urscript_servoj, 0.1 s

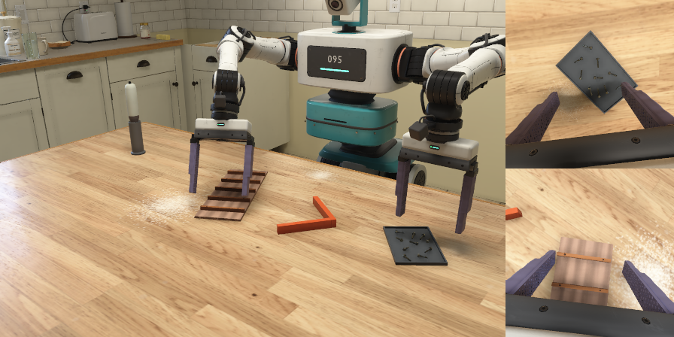R joints 105 -2 -124 47 -61 51 17, 688 22 815, 40 21 -89, 46 -89 0, 117. L joints 111 50 -121 56 -69 84 2, 557 476 823, 3 -2 -100, 2 -100 2, 109. Torso joints 206. Base. Camera 1455 799 1275, -71 -62 -35, -65 76 -3
servoj([1.8413, -0.0416, -2.1725, 0.8232, -1.0705, 0.8875, 0.2882]) # right
rq_move(21) # right
servoj([1.9396, 0.8772, -2.1159, 0.9744, -1.2082, 1.4699, 0.0356]) # left
rq_move(38) # left
set_torso([0.206])
set_base([0.000, 0.000, 0.0000])

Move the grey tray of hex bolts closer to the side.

servoj([1.9237, 0.0874, -2.1690, 1.0402, -1.1110, 0.8853, 0.3548]) # right
servoj([1.9312, 0.8169, -2.1653, 0.9308, -1.1658, 1.4538, 0.3062]) # left
rq_move(27) # left
